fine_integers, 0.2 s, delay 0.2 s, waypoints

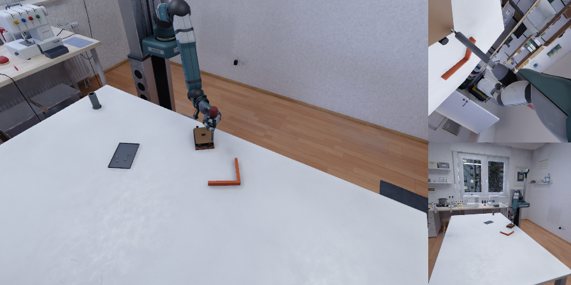R 607 -495 164, 23 -97 -1, 97 23 9, 0, tips 35 65 102, 20 40 65, 5 40 64. Base. Camera 942 -1101 780, -31 63 -71, 89 46 2
60684,-49470,16443,10890,12610,-9626,0,3464,6473,10246,2005,3957,6541,543,4013,6367,0,0,0

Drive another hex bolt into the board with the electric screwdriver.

60861,-49377,16243,10751,12546,-9646,0,3425,6559,10200,2130,4820,5670,553,4814,5964,60,-1,-2
